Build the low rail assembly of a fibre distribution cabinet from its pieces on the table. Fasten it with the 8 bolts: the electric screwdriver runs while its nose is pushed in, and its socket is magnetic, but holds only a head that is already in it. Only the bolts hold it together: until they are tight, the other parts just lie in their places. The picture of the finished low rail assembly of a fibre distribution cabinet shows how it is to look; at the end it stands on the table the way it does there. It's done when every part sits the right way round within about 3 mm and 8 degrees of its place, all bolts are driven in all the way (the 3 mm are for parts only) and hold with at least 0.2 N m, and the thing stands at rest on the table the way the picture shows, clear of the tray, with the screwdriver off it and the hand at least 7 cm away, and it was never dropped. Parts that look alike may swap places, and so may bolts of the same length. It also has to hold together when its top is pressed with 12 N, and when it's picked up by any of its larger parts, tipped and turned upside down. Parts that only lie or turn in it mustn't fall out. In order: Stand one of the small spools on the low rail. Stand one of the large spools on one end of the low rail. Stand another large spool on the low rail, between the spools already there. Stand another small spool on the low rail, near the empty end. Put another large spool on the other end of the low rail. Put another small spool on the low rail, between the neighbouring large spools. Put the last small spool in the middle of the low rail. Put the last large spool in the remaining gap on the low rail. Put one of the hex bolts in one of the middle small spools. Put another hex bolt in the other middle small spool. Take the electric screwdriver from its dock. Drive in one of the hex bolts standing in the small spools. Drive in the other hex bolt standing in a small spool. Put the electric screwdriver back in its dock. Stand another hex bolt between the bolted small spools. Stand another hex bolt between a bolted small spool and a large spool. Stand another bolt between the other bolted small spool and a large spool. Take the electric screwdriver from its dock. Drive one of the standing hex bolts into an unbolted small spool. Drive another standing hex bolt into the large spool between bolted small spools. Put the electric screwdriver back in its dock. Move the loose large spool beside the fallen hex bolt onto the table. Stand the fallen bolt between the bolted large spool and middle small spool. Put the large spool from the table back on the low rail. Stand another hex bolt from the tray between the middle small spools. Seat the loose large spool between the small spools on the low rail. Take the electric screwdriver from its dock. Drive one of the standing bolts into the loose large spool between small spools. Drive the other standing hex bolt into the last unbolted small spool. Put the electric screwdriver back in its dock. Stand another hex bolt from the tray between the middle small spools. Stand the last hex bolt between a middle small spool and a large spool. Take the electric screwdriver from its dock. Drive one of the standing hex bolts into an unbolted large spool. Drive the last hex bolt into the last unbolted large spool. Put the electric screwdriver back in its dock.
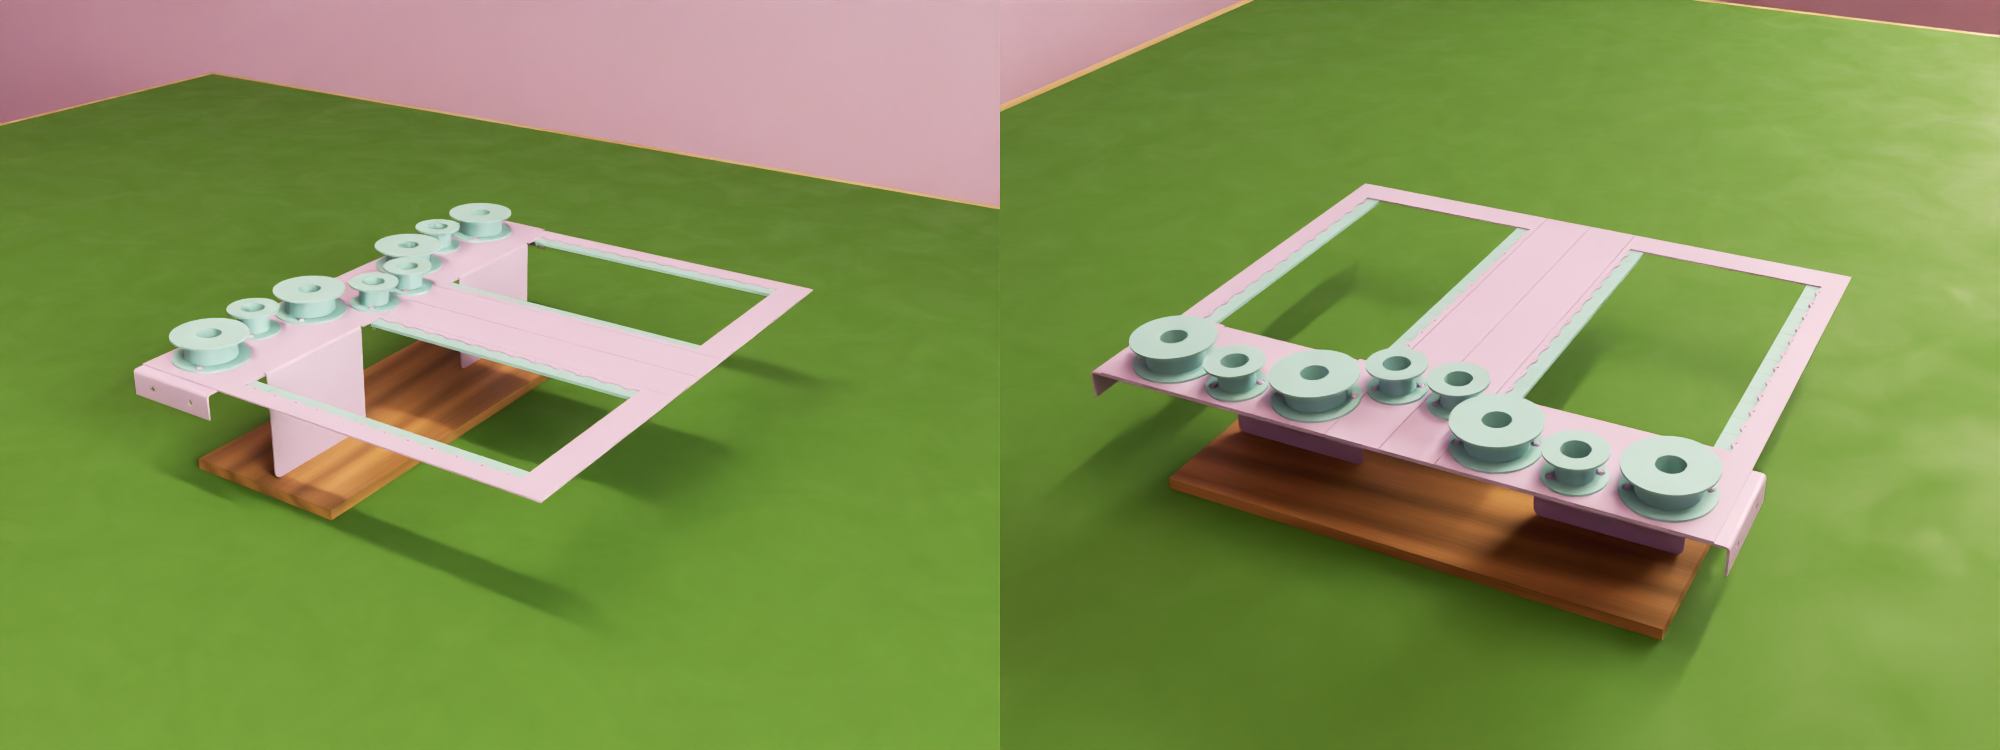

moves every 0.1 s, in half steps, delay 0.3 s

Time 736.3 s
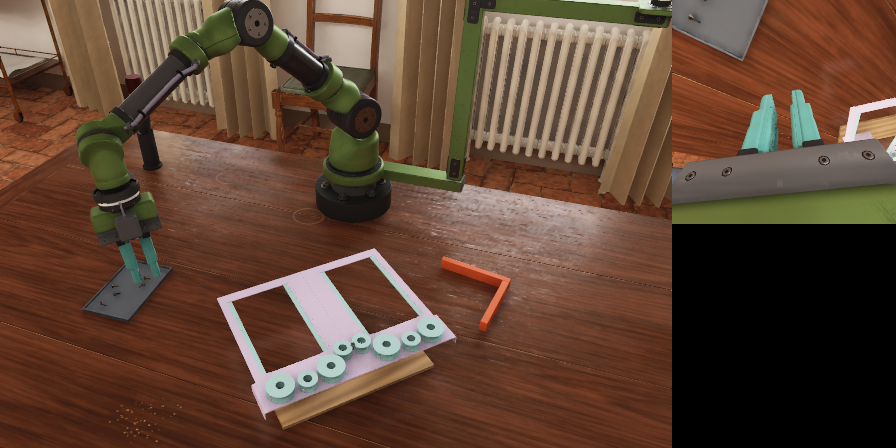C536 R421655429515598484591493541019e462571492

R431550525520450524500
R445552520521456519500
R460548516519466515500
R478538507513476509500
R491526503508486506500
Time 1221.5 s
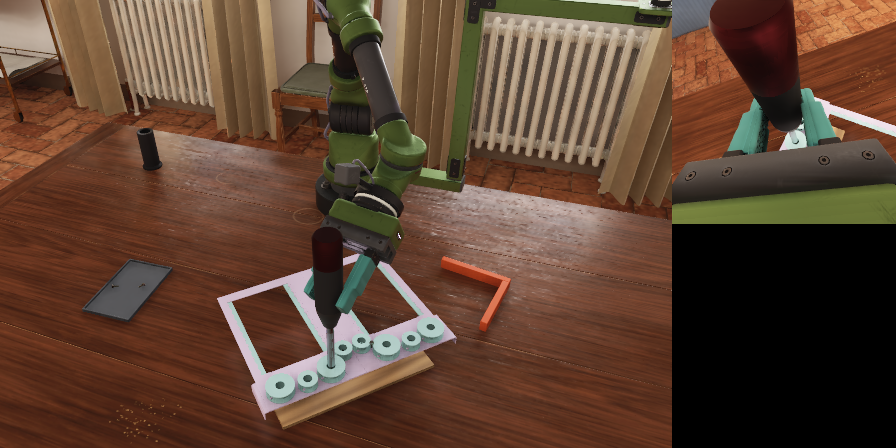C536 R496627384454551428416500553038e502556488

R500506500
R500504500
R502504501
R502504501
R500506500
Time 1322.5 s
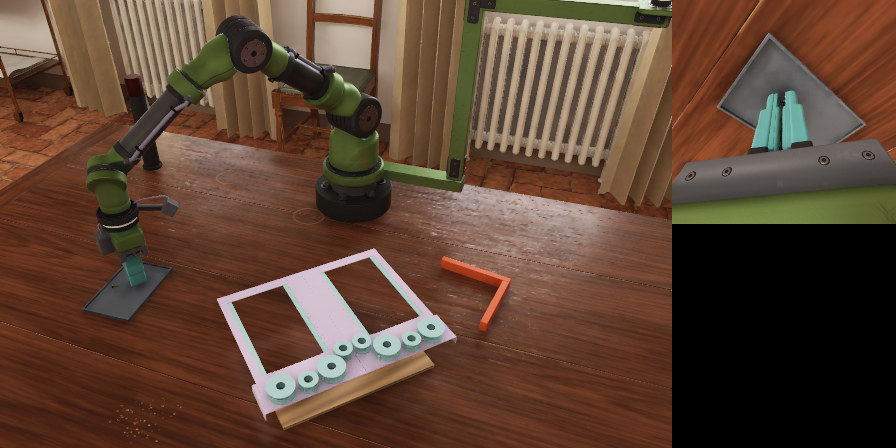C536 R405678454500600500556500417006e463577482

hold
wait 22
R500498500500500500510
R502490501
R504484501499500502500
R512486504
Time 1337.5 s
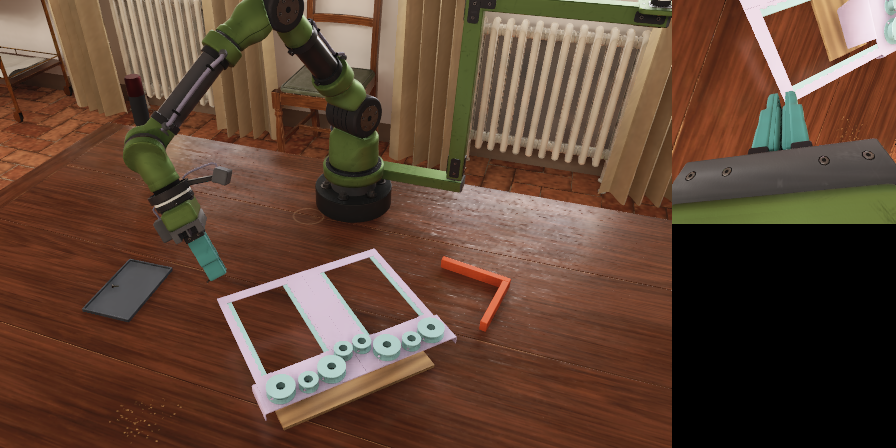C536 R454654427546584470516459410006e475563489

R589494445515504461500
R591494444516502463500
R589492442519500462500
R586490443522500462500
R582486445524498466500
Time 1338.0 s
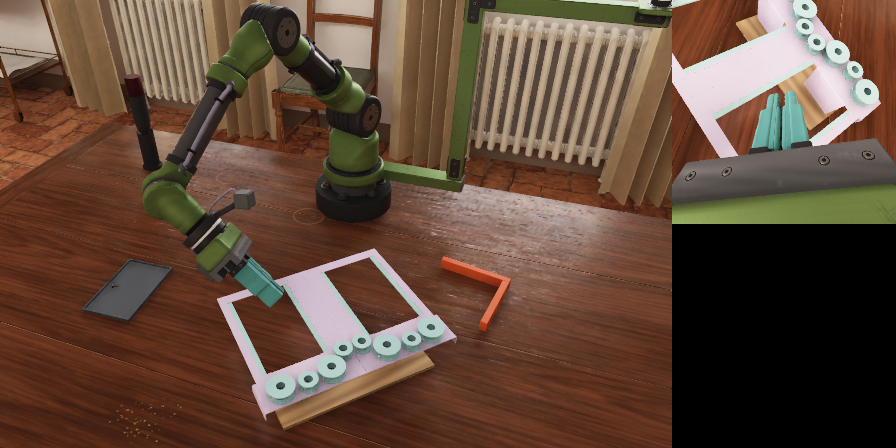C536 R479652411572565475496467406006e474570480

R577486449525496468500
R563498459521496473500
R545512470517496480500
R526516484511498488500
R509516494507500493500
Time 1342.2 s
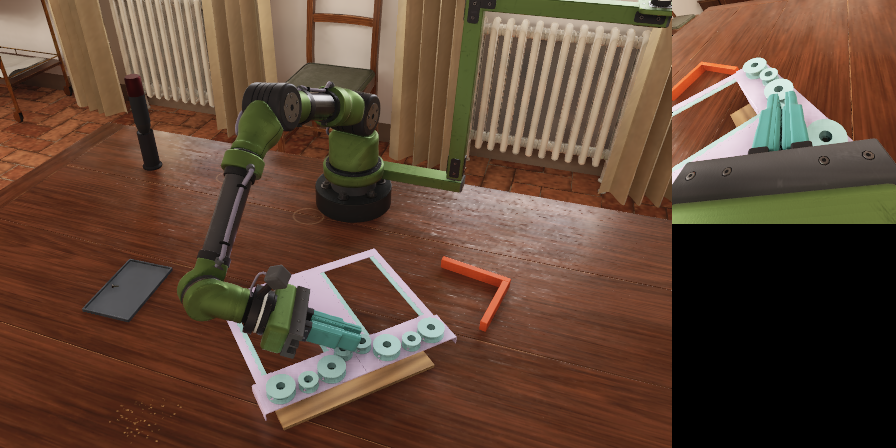C536 R507655394594534494494500400006e475594459

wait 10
R498502499
hold
hold
hold
hold
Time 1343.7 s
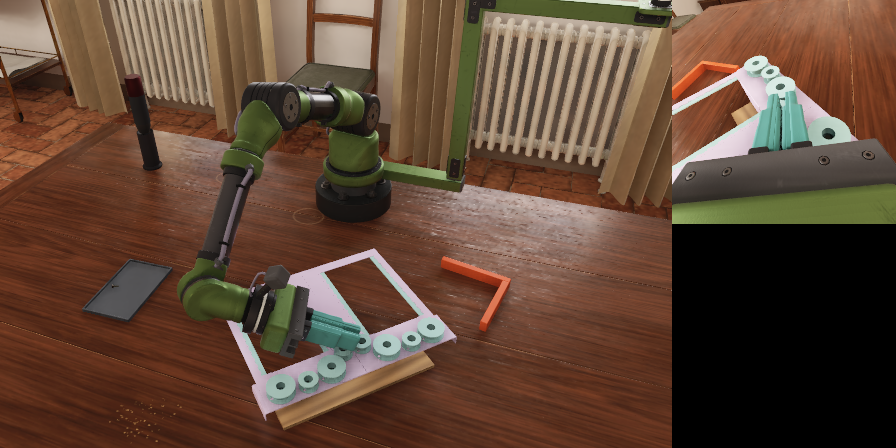C536 R507656395594534494494500400006e474594459

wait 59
R500500500500500500505
hold
hold
hold
hold
hold
R500498500
R497488500503502502500
R493474503507506505500
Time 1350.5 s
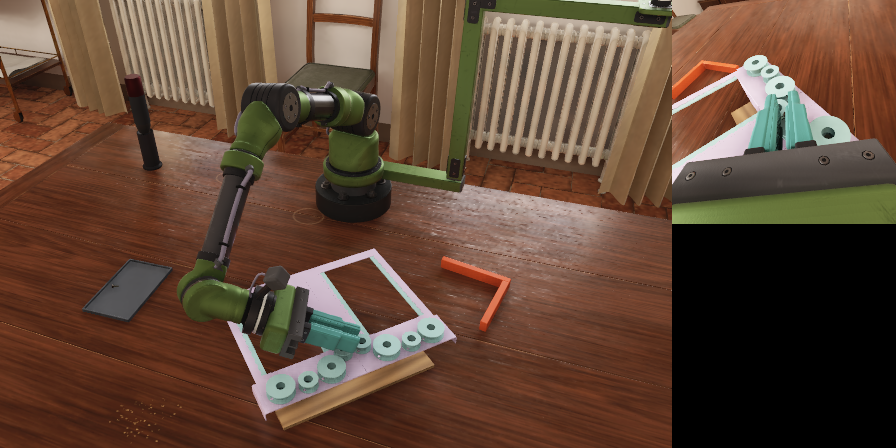C536 R507656395594534494494500400011e474594459

R482472512511512508500
R465480519519518511500
R443494529529526515500
R427504539533534518509
R416506544538538519500e514454529
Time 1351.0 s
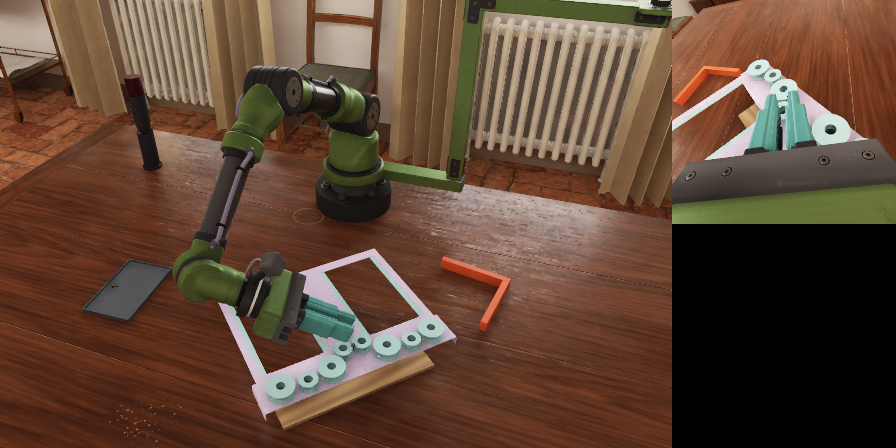C536 R504651396592539490487507401011e476588462

R413506544539540517500
R415506545537540516500
R415508548537542516500
R416508547537544514500
R416506547535546512500
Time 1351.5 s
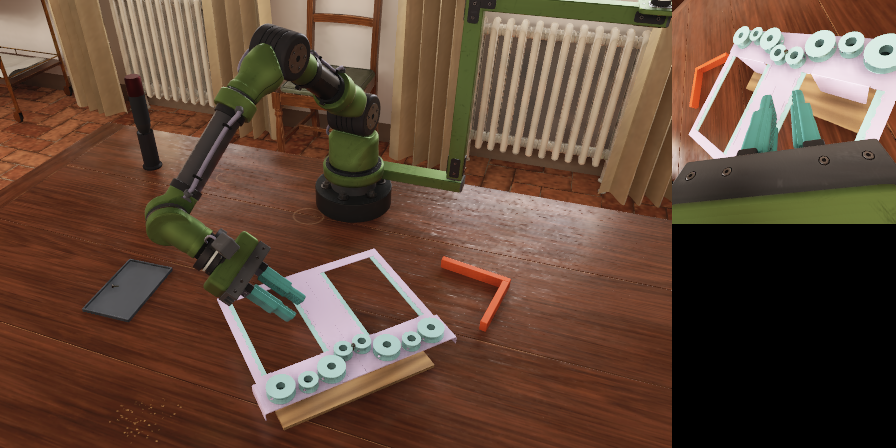C536 R482652408578559477451533419020e478576470

R416504547534546514500
R415506545534546514500
R415506545534546511500
R415506545532548510500
R413504544529550511500
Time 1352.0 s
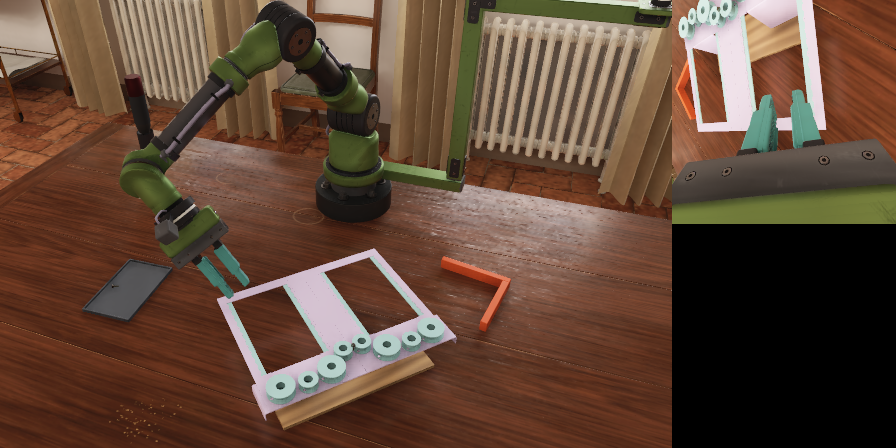C536 R458654421557577471419545462020e480570476

R414502543529550511500
R417502542529550511500
R417506542528552509500
R415512541525552510500
R415516541525552510500
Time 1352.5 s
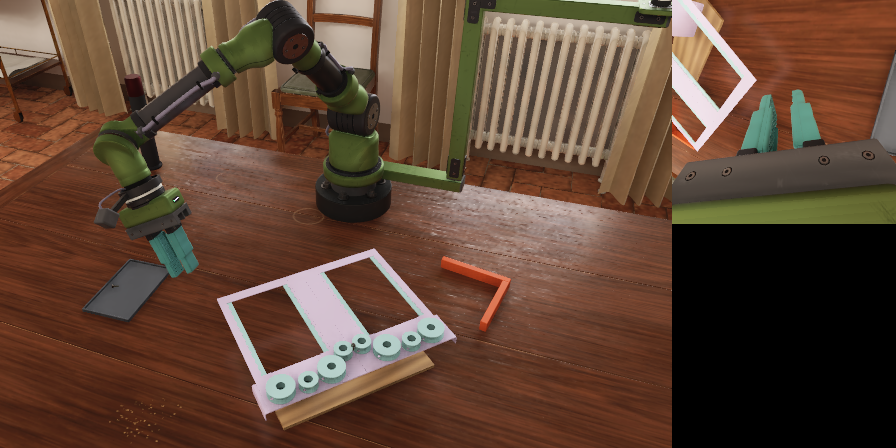C536 R434655433535590474410540517020e480570476

R419524539525554510500
R425536538524554512500
R433546536524552512500
R440554534522552513500
R452554527519546511500
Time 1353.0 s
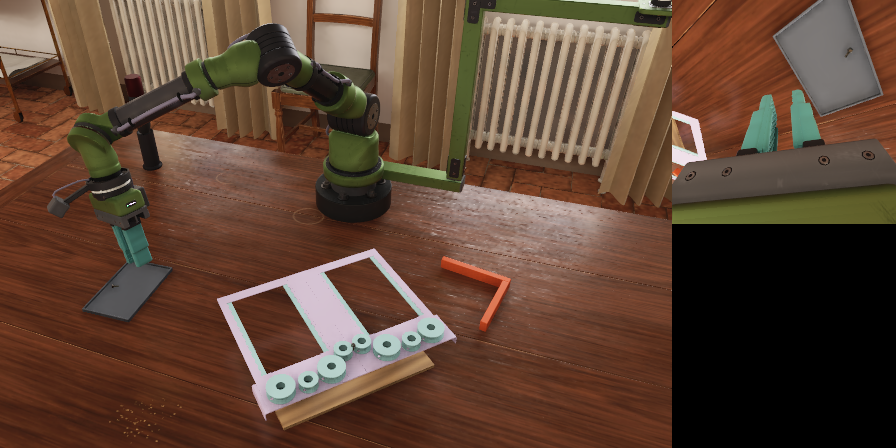C536 R413658443517597483426524563020e475577471

R465550519515538510500
R476540513510528507500
R489528505505516503500
R496514502503506502500
hold
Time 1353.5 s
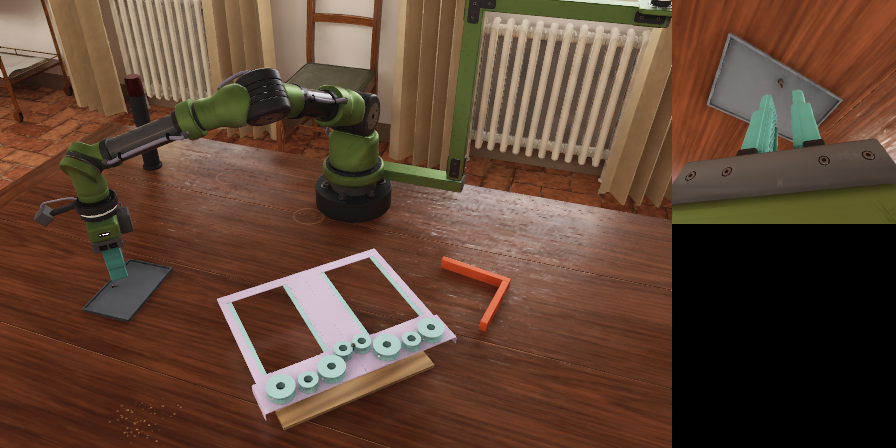C536 R398673452501600499463501593020e471591463

hold
R500502500
hold
hold
hold
hold
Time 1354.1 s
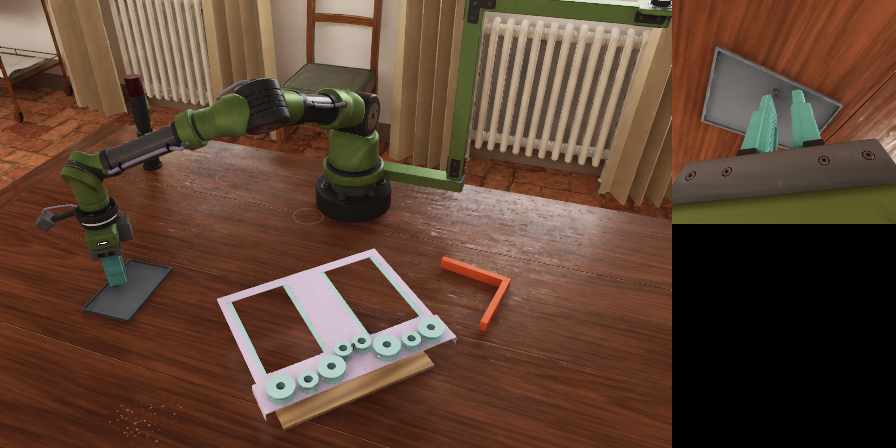C536 R397676453500600501467499594020e471595461

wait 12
R500500500500500500497
R501500498
R501500496500502500500
R500502493
R500502493500502500497
R499502494
R498504496500500500497
R500506497
R498508499
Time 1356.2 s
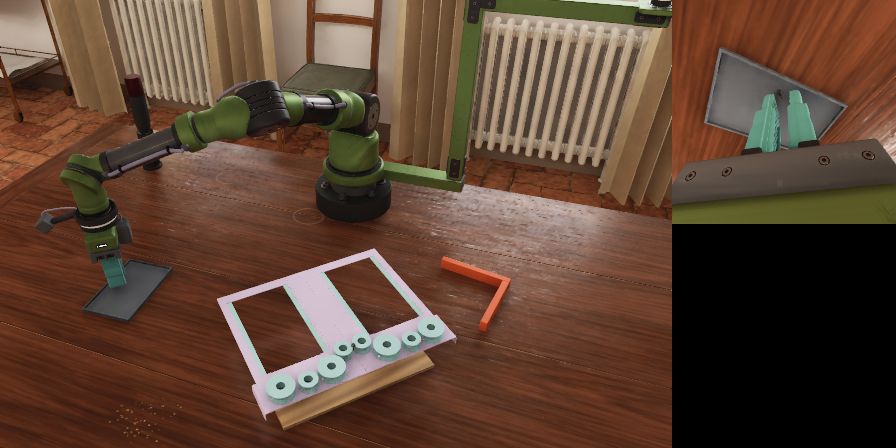C536 R397676451500600501468499595015e471596461

R500508500
R500506500
R501506498
R501504498499502502503
hold
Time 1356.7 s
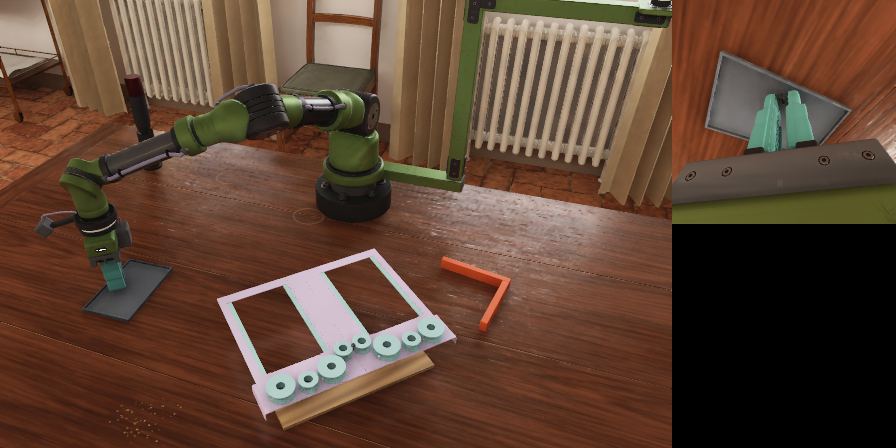C536 R397678451500600501468499595012e470597461

R500500500500500500500
R500500500500500500497
hold
hold
hold
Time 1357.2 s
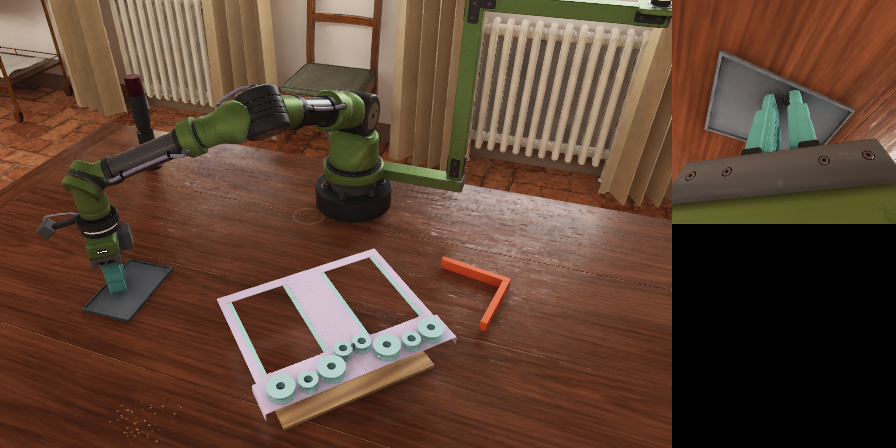C536 R397679450500600501469499595015e470597460

hold
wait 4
R500500500501500498503
hold
hold
hold
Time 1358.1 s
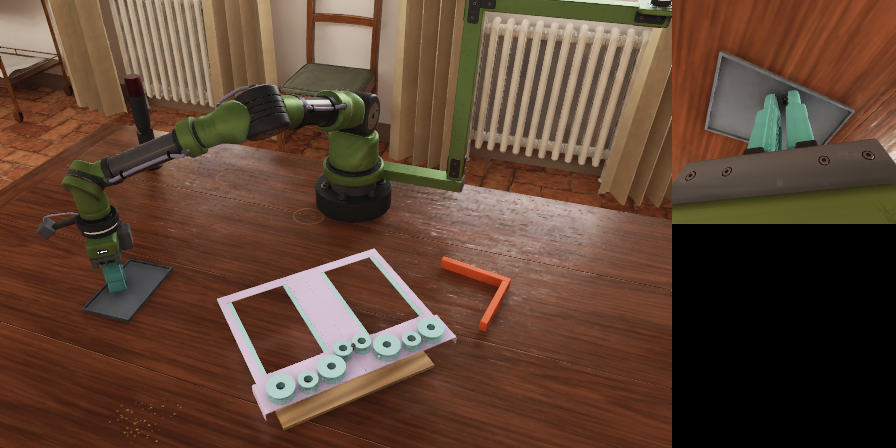C536 R397679450499600501469499595012e470597460

R500500500499500502497
hold
hold
hold
R500500500501500498497
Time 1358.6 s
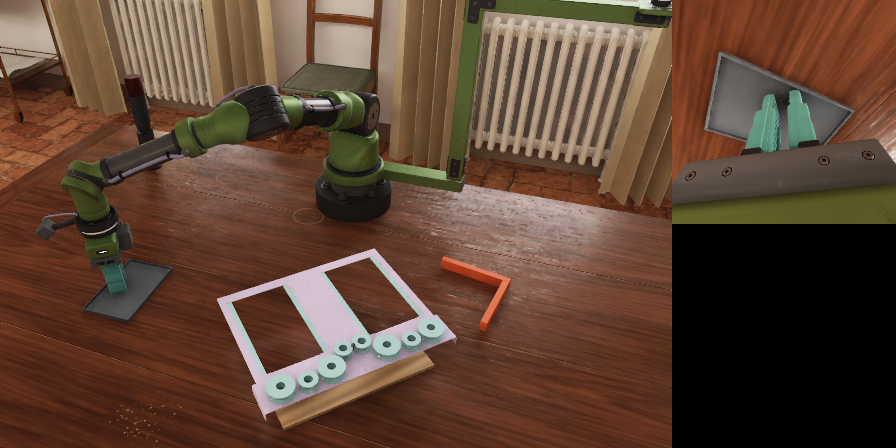C536 R397679450500600501469499595015e470597460

hold
R500500500500500500497
hold
hold
hold
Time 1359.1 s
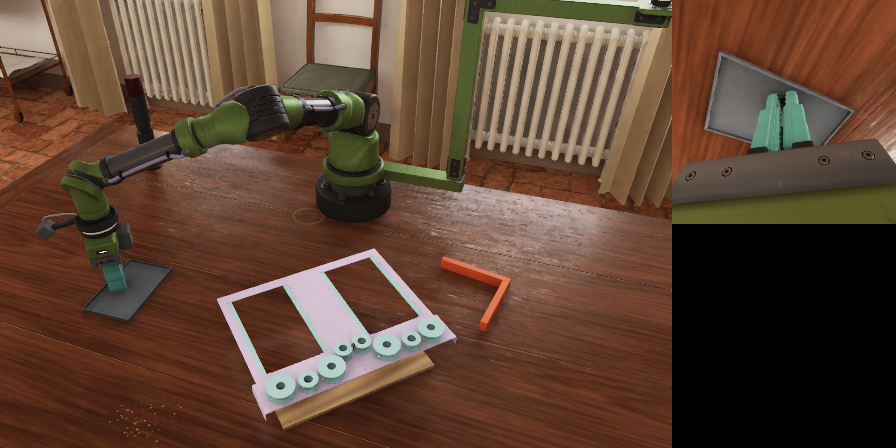C536 R397679450500600501469499595007e470597460

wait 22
R502492497
R505484493500498500500
R512486486
R517494480
R515504479500498500500
R511510484
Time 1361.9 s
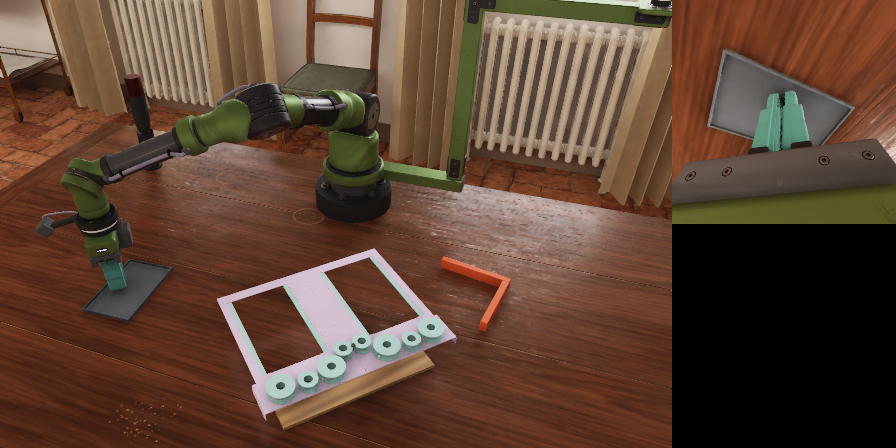C536 R397678450500600501469499595006e471596460

R507512490
R502512497500500500505
hold
hold
hold
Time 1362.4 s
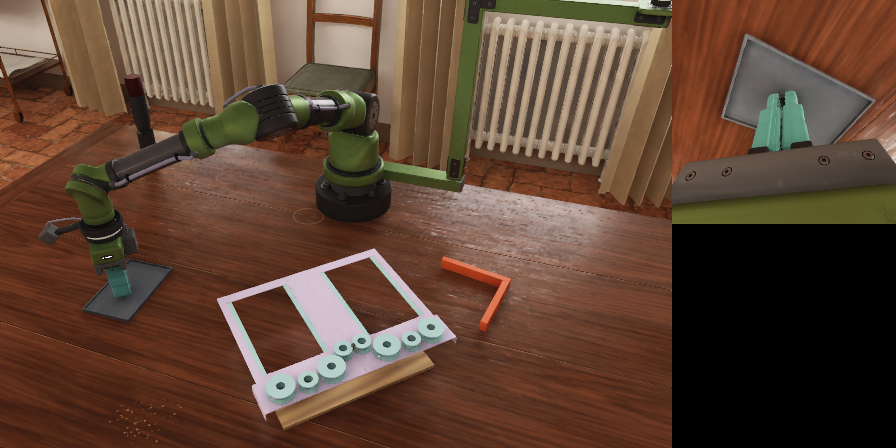C536 R401678445500600501467499595006e474596459

hold
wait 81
R500498500500500500509
R497490500
R493484500501500498500
R486486500501500496500
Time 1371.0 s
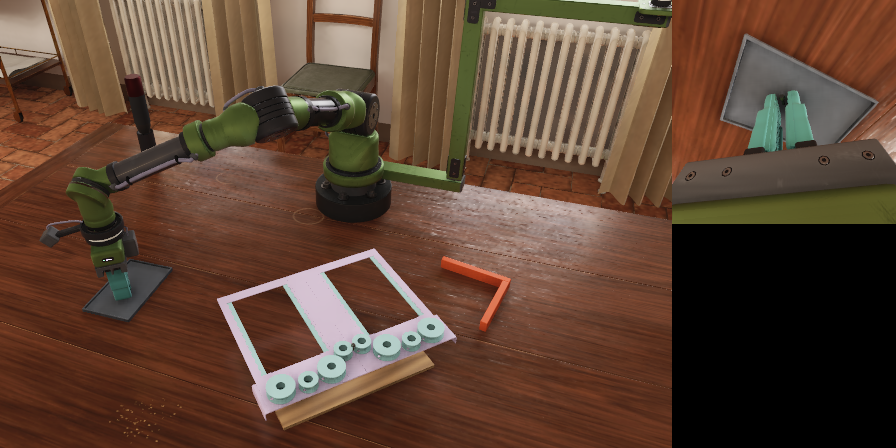C536 R401679445500600501467499595011e474597459

R481492499
R478496500500500497500
R481498499502500497500
R490498500501500498500
hold
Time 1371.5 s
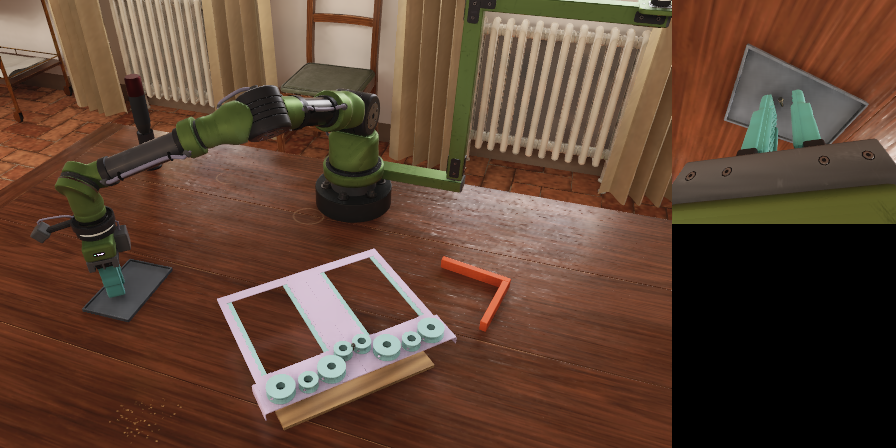C536 R398676445502600501467499595020e470597460

R500500500
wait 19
R500500500500500500497
R501500498
R501502496
R499502494
R499502494500500500497
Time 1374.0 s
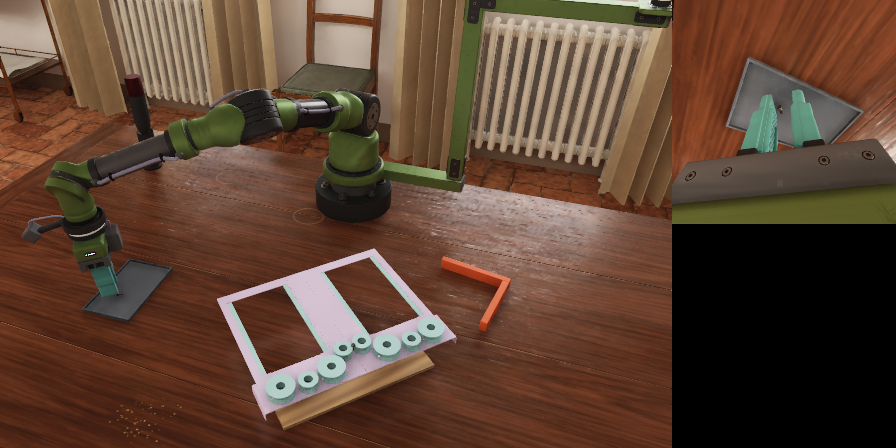C536 R395676445503600502467499595020e467599461

R502504494
R502506494500500500497
R501506496
R498506499
R500506500
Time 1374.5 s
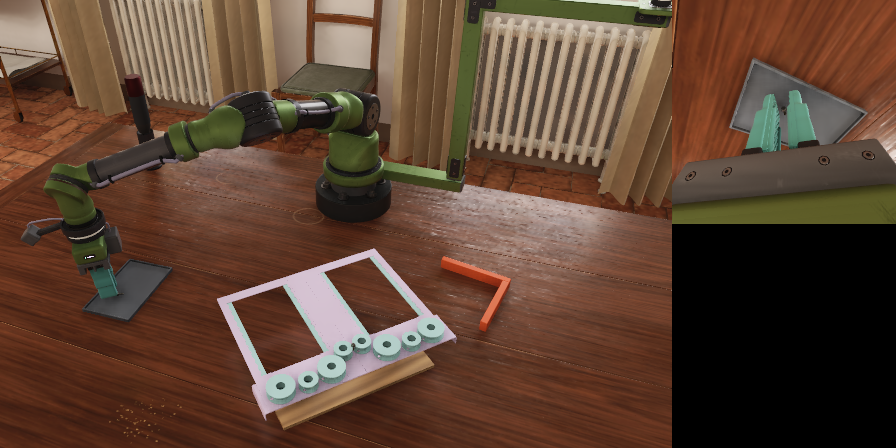C536 R396676444503600502467499595014e467600461

R500508500
R500506500
R500504500500500500503
hold
hold
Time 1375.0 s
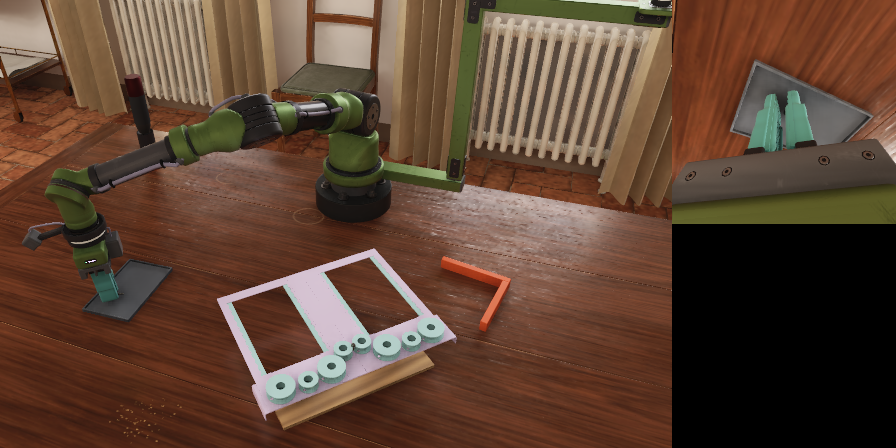C536 R396678443503600502467499594011e467601461

hold
R500500500500500500503
R500500500500500500497
hold
hold
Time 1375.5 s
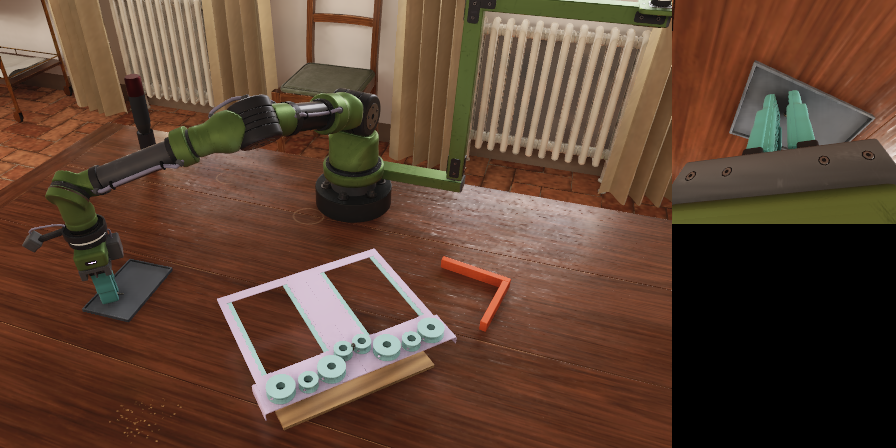C536 R396679443503600502467499594014e467601461

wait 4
R499500502500500500503
hold
R500500500
hold
R502500501500500500503
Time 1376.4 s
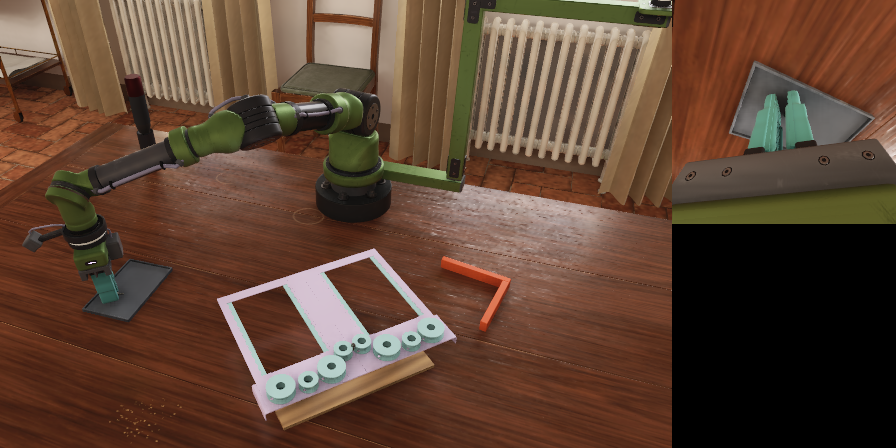C536 R396679443503600502467499594011e467601461

R502500501500500500497
hold
hold
hold
hold
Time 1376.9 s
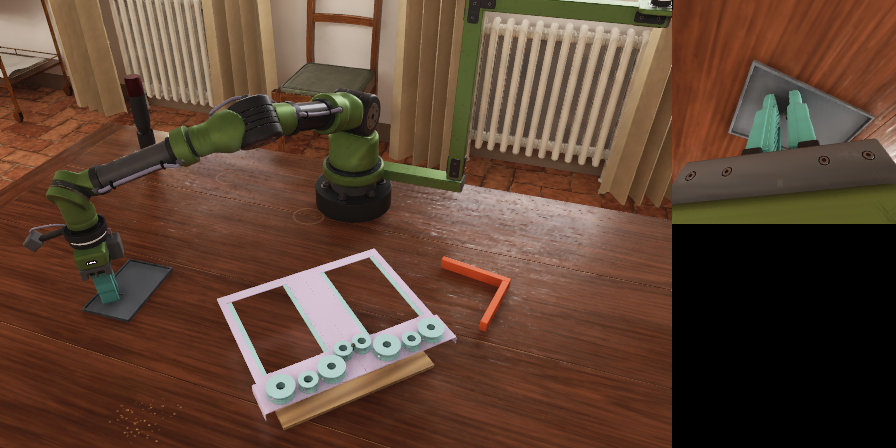C536 R396679443503600502467499594014e467601461

hold
hold
hold
R500500500500500500503
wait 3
R500500500500500500497
hold
hold
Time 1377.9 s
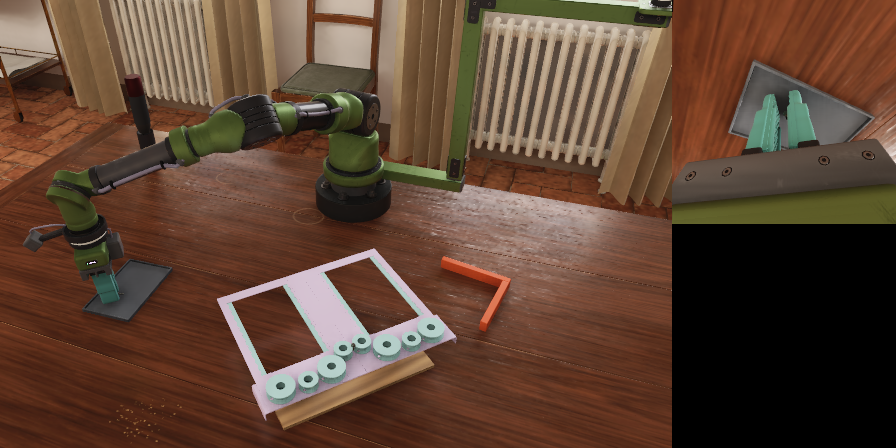C536 R396679443503600502467499594014e467601461

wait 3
R500502500
hold
R500500500500500500503
hold
hold
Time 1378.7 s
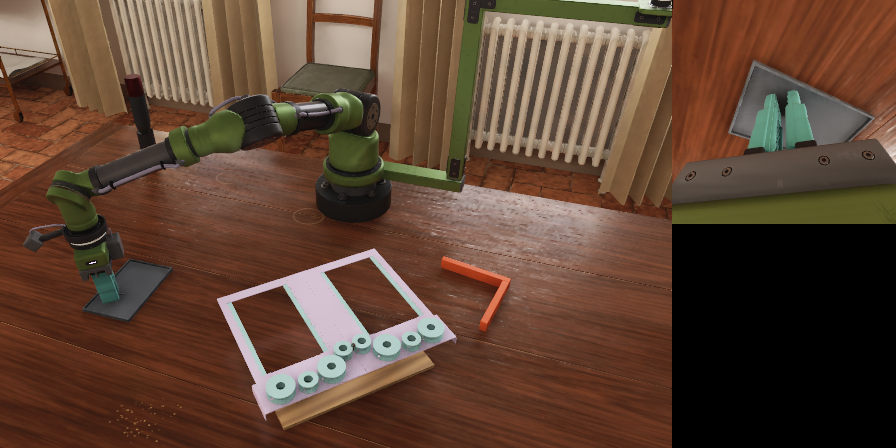C536 R396679443503600502467499594011e467601461

R500500500500500500497
hold
hold
hold
hold
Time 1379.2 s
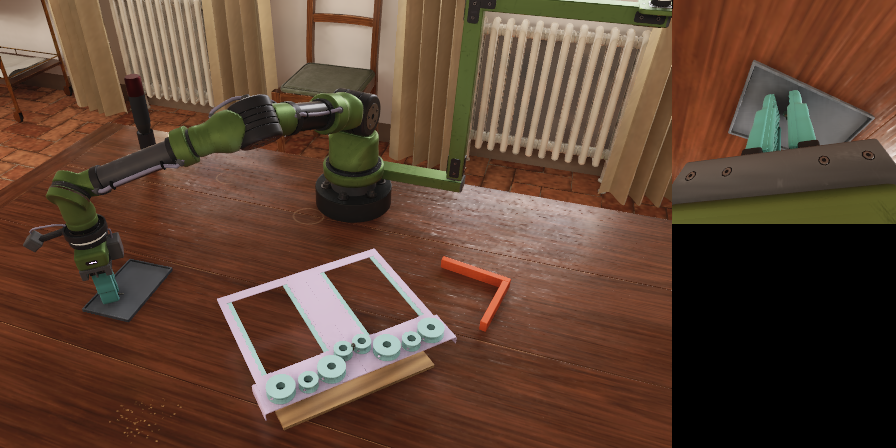C536 R396679443503600502467499594012e467601461

hold
hold
R500500500500500500497
hold
hold
hold
R500500500500500500497
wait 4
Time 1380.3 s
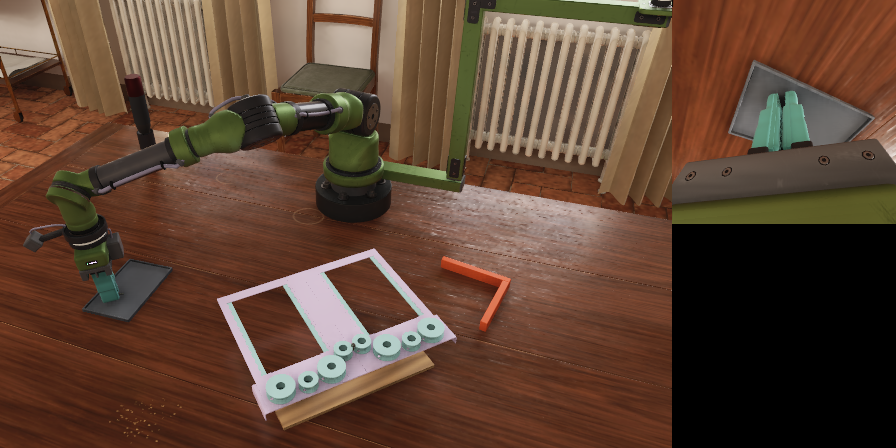C536 R396679443503600502467499594006e467601461

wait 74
R501496498
R502480497498494499500
R506462495494486498500
R522448489485474497500
R544438482478462497500
R562434475475454497500
R572438470473450496500
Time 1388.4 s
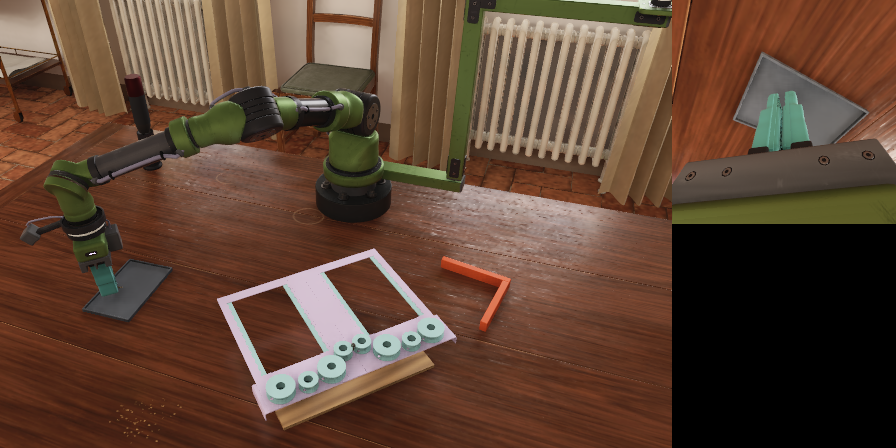C536 R396674443504600500463502593006e468598462

R580450466473448496500e541438526
R587464463473448496500
R595478461472450495500
R598486461469450495500
R599492457469450495500
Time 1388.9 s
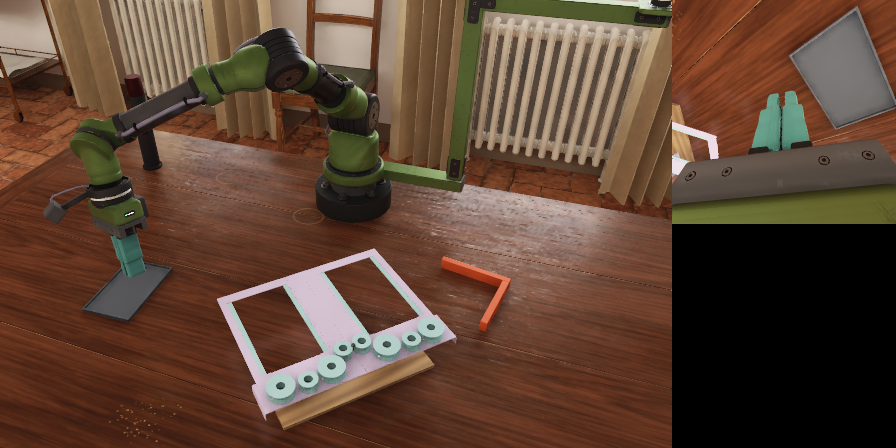C536 R416657434513597477425524561006e478578468

R599494457469452495500
R600496458468452497500
R602496459467452499500
R603494457465452498500
R602492459466454496500
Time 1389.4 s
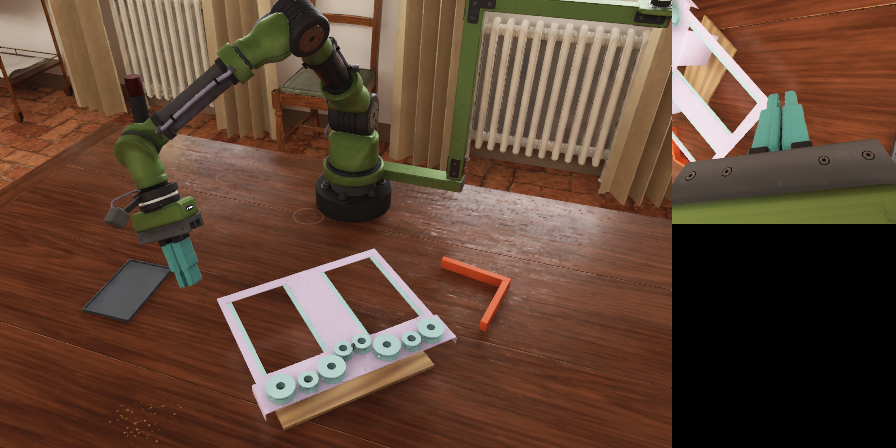C536 R443654423531586461408538511006e486567476

R598492461465454495500
R598492461463456494500
R599490459463458494500
R603490457462458495500
R604490456460460494500
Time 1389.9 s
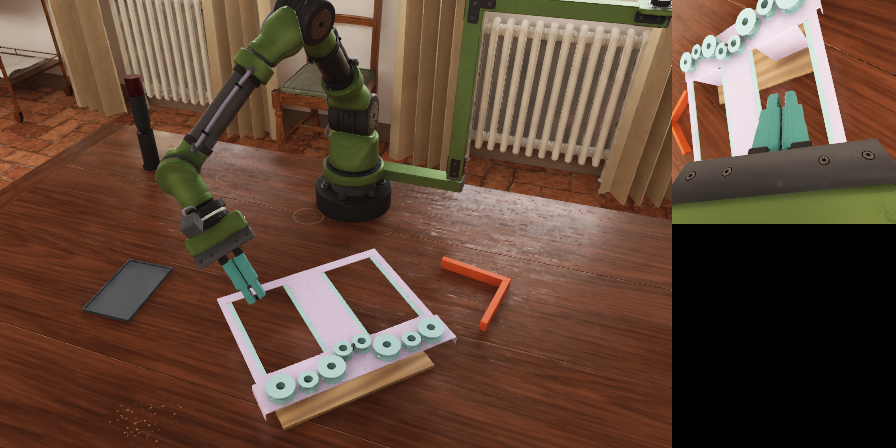C536 R472652411554570453417535457006e488564478

R601488456461462493500
R593488460462466491500
R586492465465468490500
R565500470471474492500
R544512479477482494500
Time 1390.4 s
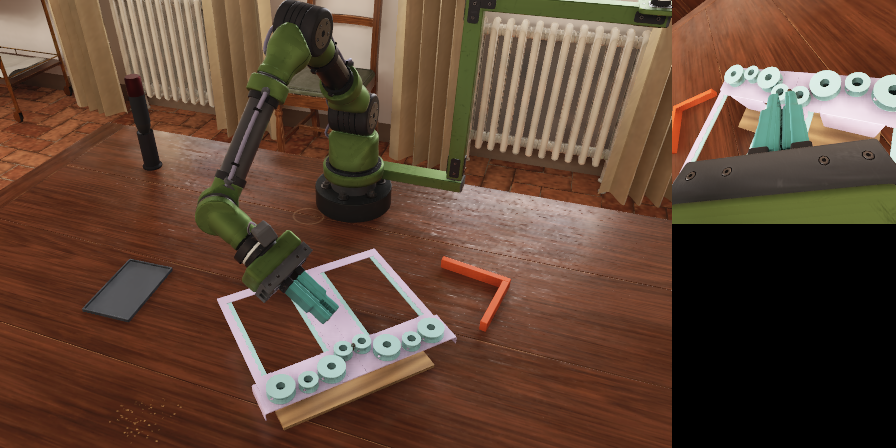C536 R500649400575549456443517420006e488568474

R522518489486490495500
R508518496492494497500
hold
R502504501
hold
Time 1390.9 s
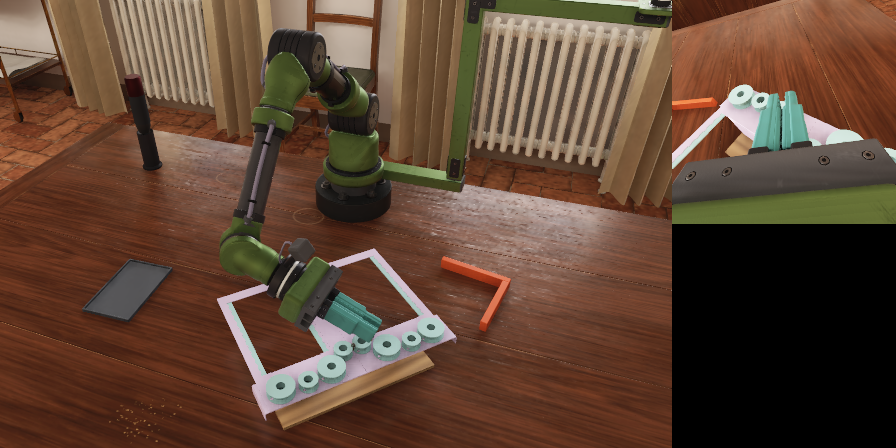C536 R514652394586535462459501409006e485576467

R500500500
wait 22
R500502500
R498506499
R498510499498500499500
R500510500
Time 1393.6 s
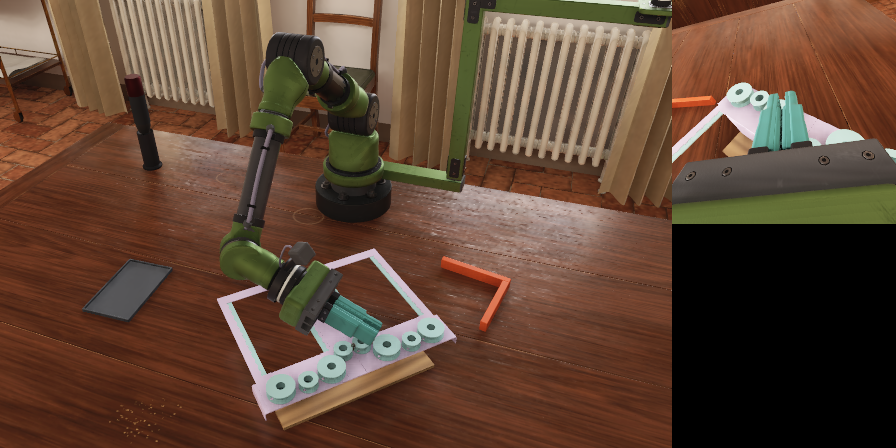C536 R514652394586535462460500408006e485577466

R499508502
R500506503
R499504504
R500504507
R500504507e507498497
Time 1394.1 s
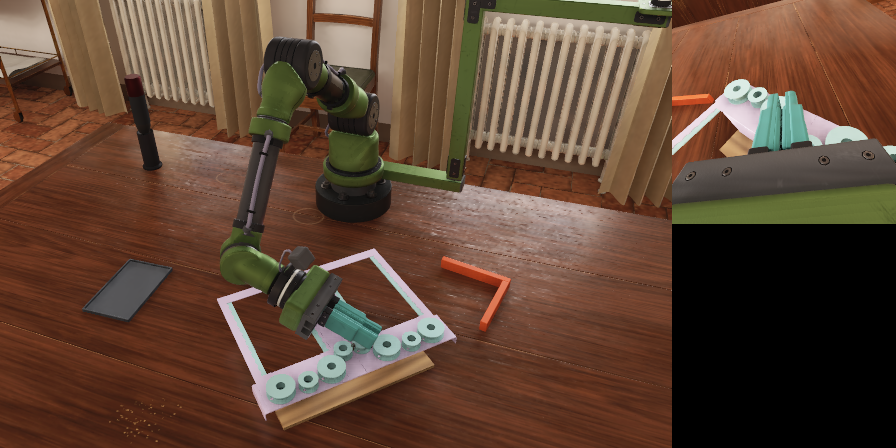C536 R513655394586534462460500408006e484579465

hold
R500502503
R500502503
R500502503
hold
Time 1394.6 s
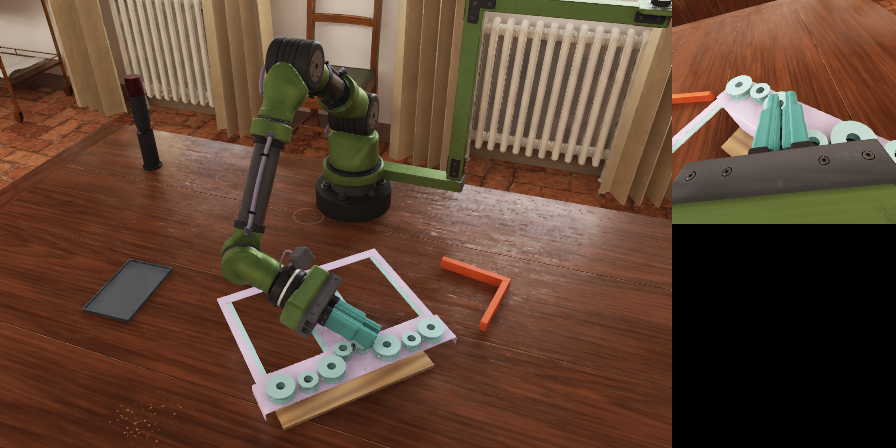C536 R514656395586534462460500408006e484579465

hold
hold
hold
hold
hold
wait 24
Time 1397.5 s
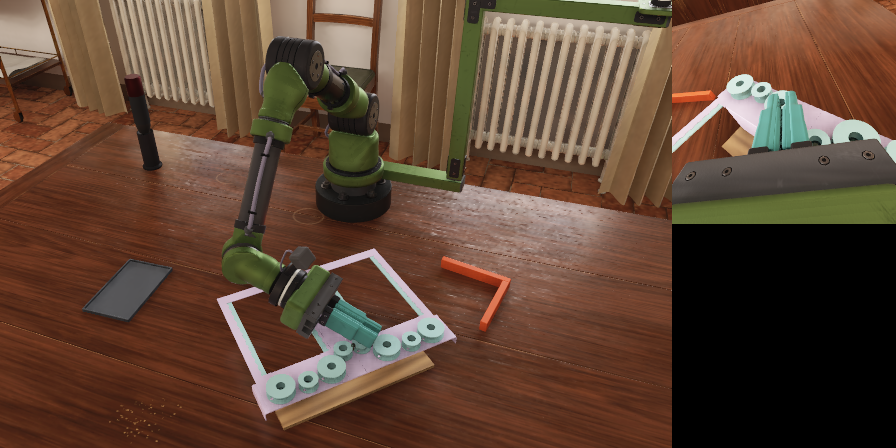C536 R514656395586534462460500408006e484578465

hold
hold
hold
hold
hold
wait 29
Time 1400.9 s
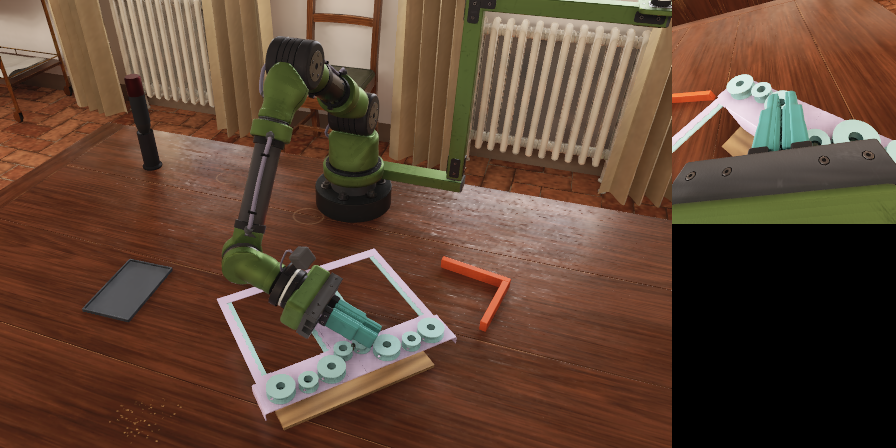C536 R514656395586534462460500408006e484578465

hold
hold
hold
hold
hold
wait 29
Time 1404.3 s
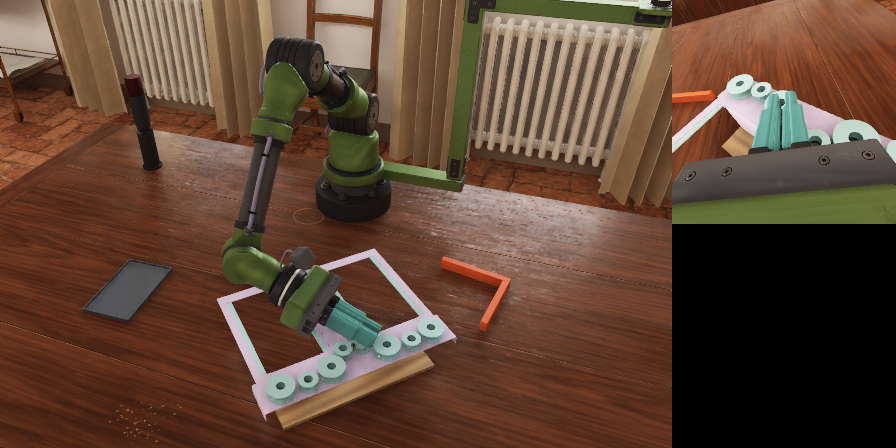C536 R514656395586534462460500408006e484578465

hold
hold
hold
hold
hold
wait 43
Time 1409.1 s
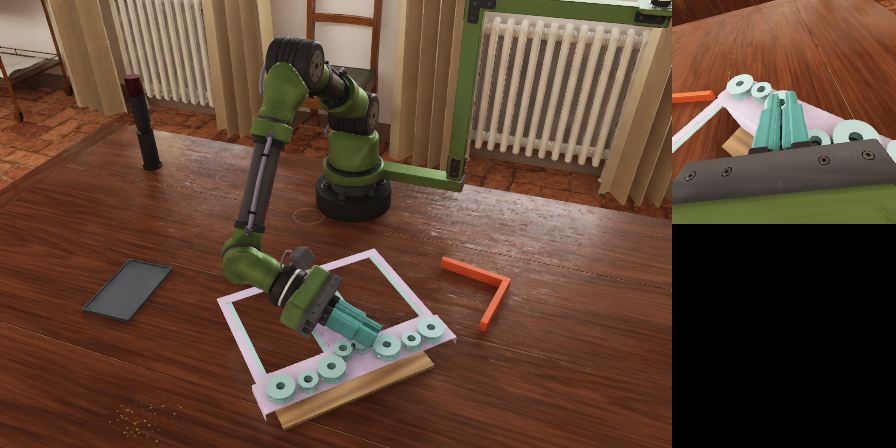C536 R514656395586534462460500408006e484578465

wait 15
R500500500500500500505
hold
hold
hold
R500498500
R500484500497502505500
R496466499490504510500
R484448501479506520500
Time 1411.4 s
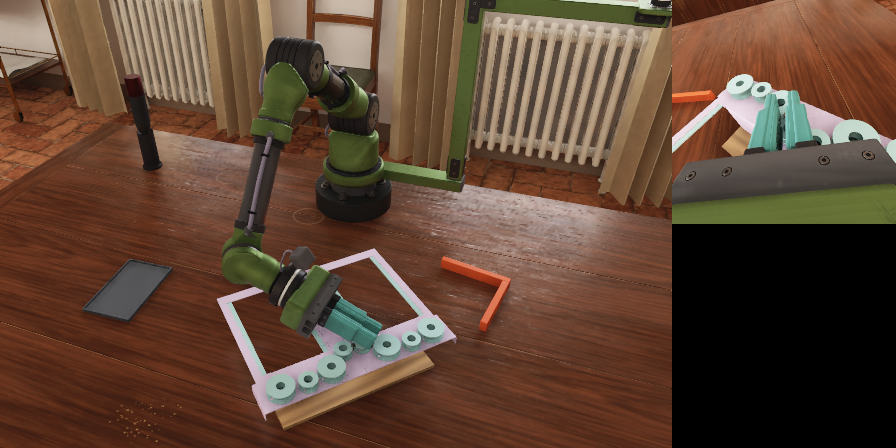C536 R514656395586534462460500408011e484579465

R473436508471510531500
R462428513467512540500
R456424514466510545500
R451424517468508549500
R446424521472508551540
